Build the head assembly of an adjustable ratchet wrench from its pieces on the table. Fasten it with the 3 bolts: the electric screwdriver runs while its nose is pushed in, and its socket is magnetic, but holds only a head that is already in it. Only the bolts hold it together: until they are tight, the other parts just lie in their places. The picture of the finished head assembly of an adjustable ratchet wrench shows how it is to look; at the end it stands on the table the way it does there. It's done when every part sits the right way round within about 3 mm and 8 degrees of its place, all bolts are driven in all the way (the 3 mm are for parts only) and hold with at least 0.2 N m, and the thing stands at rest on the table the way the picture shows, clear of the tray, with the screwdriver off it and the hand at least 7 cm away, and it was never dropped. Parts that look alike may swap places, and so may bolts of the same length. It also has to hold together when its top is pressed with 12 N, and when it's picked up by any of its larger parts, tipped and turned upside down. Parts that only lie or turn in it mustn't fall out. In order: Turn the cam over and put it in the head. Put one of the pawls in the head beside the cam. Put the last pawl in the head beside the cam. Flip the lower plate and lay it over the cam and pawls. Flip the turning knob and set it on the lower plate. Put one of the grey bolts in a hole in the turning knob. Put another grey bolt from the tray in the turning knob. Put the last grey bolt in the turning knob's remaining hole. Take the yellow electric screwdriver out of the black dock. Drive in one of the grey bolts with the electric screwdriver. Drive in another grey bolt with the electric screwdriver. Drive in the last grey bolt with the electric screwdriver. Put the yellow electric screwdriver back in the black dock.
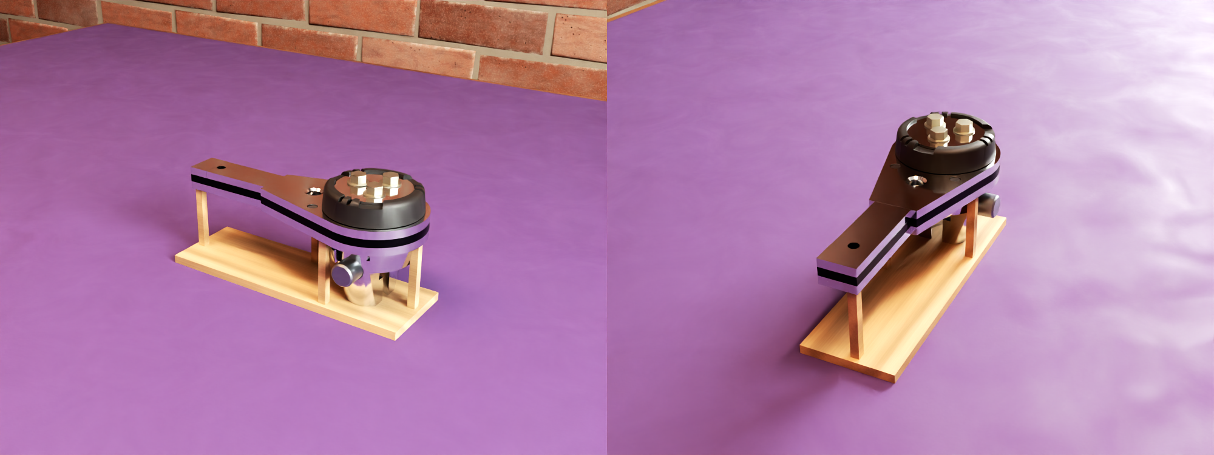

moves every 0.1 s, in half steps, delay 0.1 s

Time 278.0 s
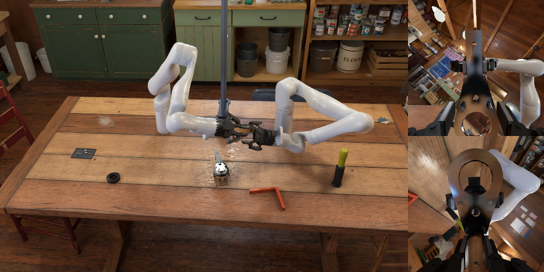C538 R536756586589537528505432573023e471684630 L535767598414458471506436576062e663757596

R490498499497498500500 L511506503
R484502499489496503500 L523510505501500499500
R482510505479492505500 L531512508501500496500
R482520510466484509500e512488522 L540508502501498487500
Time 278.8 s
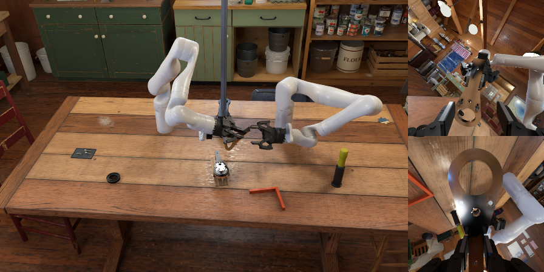C538 R530763589579556525493467594023e474679638 L548768596407481469489434574062e675725614

R490526516466478512500 L529478481502498458500e474312611
R492522514470478510500 L529482481502498460500
R490522513472480512500 L528484483501500462500
R492522514472478512500 L528484483501502462500e388348584
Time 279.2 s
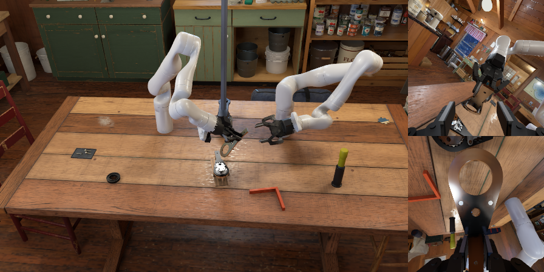C538 R528769593570567523480489597023e476676643 L554763592406510469469439573062e663687635

R490520513472478512500 L528484485502502460500e364362577
R490522513473476513500 L528484488504502462500e353384569
R490522516473474513500 L528484491502504460500e350408566
R489524517472470515500 L532486492502506458500e353428566
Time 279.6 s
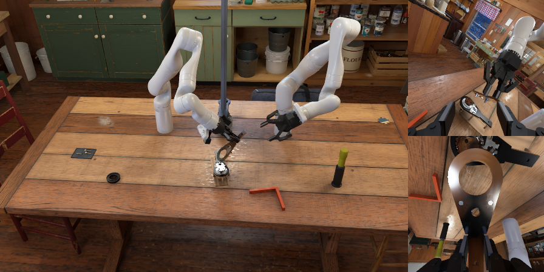C538 R526773595562576520465504594023e478674649 L560760590411534470456447572062e633662651

R488528516469468515500 L532486495503508453500e363446568
R488532516471464516500 L537488499505508449500e381462569
R488532519471462519500 L543490505506510448500
R488530519471462519500 L545492508506510448500e426486557
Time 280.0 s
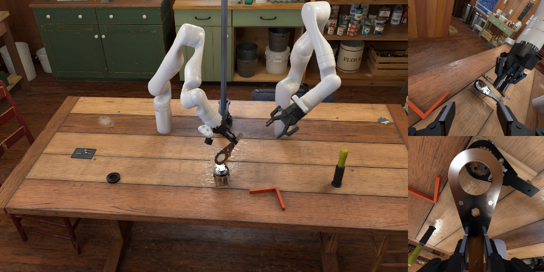C538 R524780599549586516441518579023e481672656 L567757589427563476443462573062e608653665

R489528517475464517500 L541496512508510449500
R490526513479468516500 L538500515508510452500
R492526514482468516500 L540502516508512455500
R490526516481464517500 L539502521510512455500
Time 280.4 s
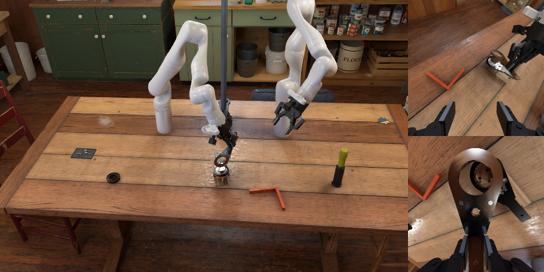C538 R522786603535593511421522557023e484671661 L576757592452586484438480576062e600652674

R489526514482462519500 L539504523510512455500
R488528516482460522500e527506529 L540506525510512455500
R485534519482454524500 L541506523513512454500
R485538521483450526500 L536506521512512459500
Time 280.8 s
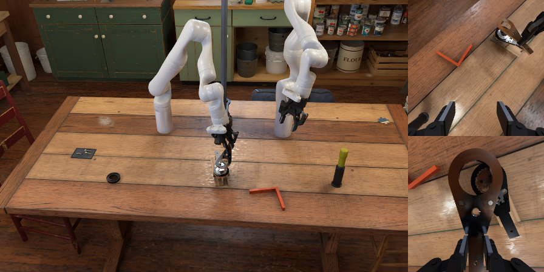C538 R519793607518598507405516528023e489672667 L585757597481598493440494580062e599651676

R483538520485452524500 L524506515508510472500
R482536516488460521500 L513506510507506484500
R482528510493470516500 L507506504506502491500
R486518506496482510500 L503504503503502494500
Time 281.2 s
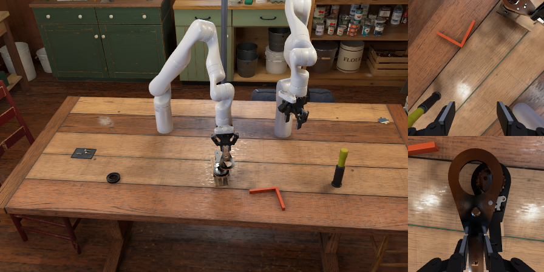C538 R515801610501600500400501495023e494675671 L590758600498600499443500582062e599652674

R490510502
R494506500499498501500
R496502499
hold
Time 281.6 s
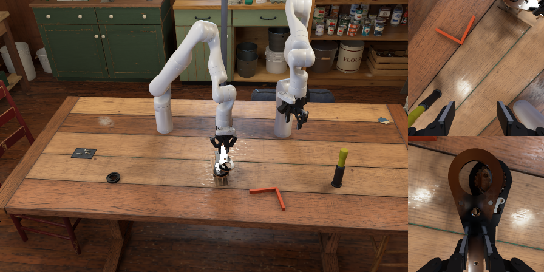C538 R513804611498600499401497489023e495675671 L590758600500600500444500583062e599652673

hold
hold
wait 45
R497498500
R493498499
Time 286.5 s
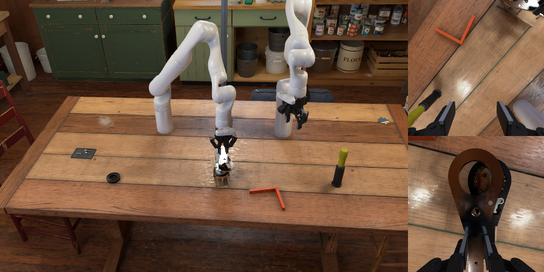C538 R512804611498600499401497489023e495675671 L590758600500600500444500583062e599652673

R489500497497500500500e499496507
R483500497496500499500
R482502499496500499500
R480502498496500499500
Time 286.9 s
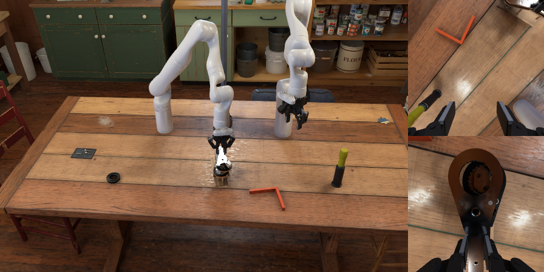C538 R509804610498600497401498489023e493674671 L590758600500600500444500583062e599652673

R484502499494500500500
R489504500494500500500
R494504500493500499500
R497506500493500499500
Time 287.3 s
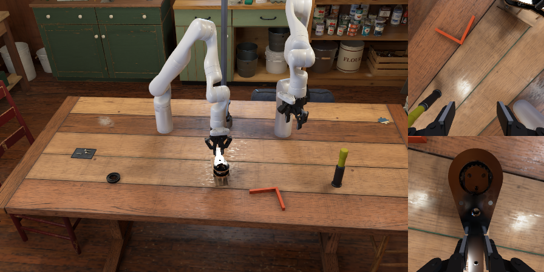C538 R506806610499600494401498489023e492673672 L590758600500600500444500583062e599652673

R501504501
R500502503497500500500
R500502500
R500502497
